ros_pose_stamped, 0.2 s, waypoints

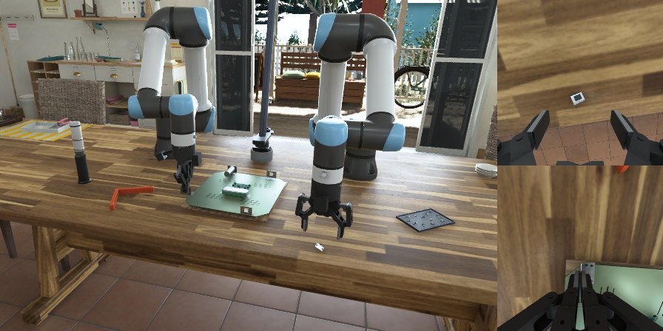R 508 -139 829, 0 -1 -100, -100 -3 0, 1. L 650 319 822, 0 0 -100, 17 99 0, 85. Camera 1522 347 1338, -90 -24 -37, -26 96 1
right_pose: {position: {x: 0.5082, y: -0.1393, z: 0.8295}, orientation: {x: 0.719, y: -0.695, z: 0.003, w: 0.005}}
right_gripper: {position: 0.0012}
left_pose: {position: {x: 0.6503, y: 0.3186, z: 0.8218}, orientation: {x: -0.086, y: -0.996, z: -0.002, w: 0.000}}
left_gripper: {position: 0.0853}

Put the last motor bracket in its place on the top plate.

right_pose: {position: {x: 0.5260, y: -0.1065, z: 0.8245}, orientation: {x: 0.700, y: -0.714, z: 0.005, w: 0.002}}
right_gripper: {position: 0.0000}
left_pose: {position: {x: 0.6503, y: 0.3188, z: 0.8218}, orientation: {x: -0.086, y: -0.996, z: -0.001, w: 0.000}}
